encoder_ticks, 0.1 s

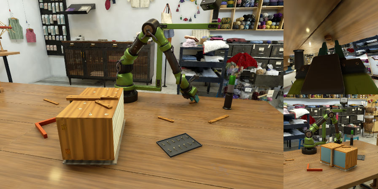R joints -52 41 29 120 75 27 29, -40 447 21, -54 46 -70, -65 -76 0, 27. Camera 1021 324 400, -93 -19 -33, -21 98 1
1452,2512,2376,3415,2902,2353,2375,27

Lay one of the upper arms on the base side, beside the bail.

1452,2512,2376,3415,2902,2353,2374,0
